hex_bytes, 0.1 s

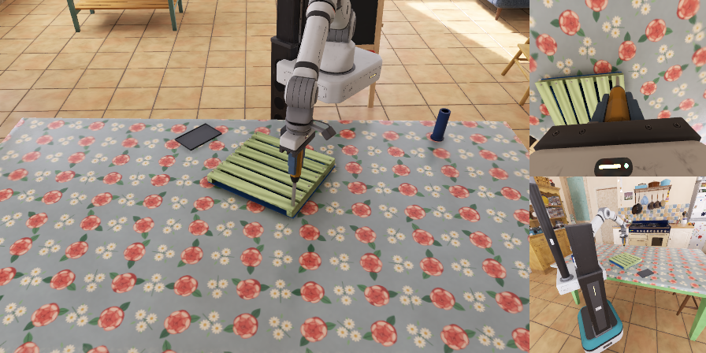R 83 730 921, -2 100 0, -53 -1 -85, 29. Base. Camera 1672, 0 64 77, 100 0 0

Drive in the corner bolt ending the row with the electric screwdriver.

800800800800800800EB8800800800
